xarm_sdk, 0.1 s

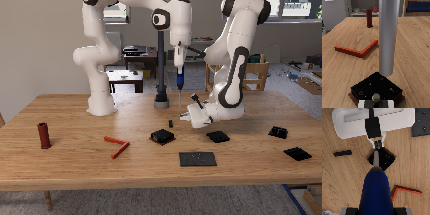R 410 70 342, 0 1 -100, 98 -17 0, 35. L 417 85 114, 1 -99 -14, -100 0 -1, 2. Camera 1541 -49 631, -92 3 -38, 3 100 0
right.set_servo_cartesian([409.5, 70.3, 341.8, -179.8, -0.4, 80.0])
right.set_gripper_position(367)
left.set_servo_cartesian([416.7, 85.3, 113.8, -176.1, -82.1, -93.6])
left.set_gripper_position(25)

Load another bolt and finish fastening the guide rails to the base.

right.set_servo_cartesian([409.3, 70.2, 337.2, -179.9, -0.6, 80.0])
right.set_gripper_position(0)
left.set_servo_cartesian([411.7, 82.6, 116.0, -174.5, -85.5, -95.7])
left.set_gripper_position(52)
